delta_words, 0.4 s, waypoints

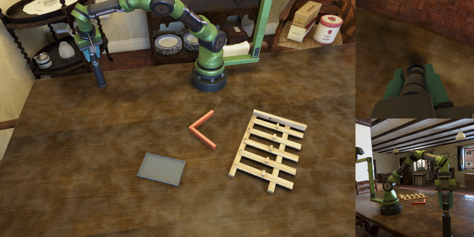R -393 590 906, -18 95 25, 81 0 58, 34. Camera 1508, -3 74 67, 100 4 0

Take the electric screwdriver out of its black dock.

R up 64 tipaway 0 close 34
